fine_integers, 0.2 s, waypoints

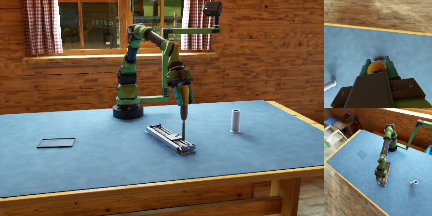R 584 162 221, 48 15 -87, 31 -95 0, 39. Camera 1844 -194 570, -94 20 -28, 20 98 0
58354,16223,22141,-29224,-4651,-7838,3915

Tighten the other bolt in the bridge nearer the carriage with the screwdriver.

58215,16248,21741,-29219,-4655,-7845,2915
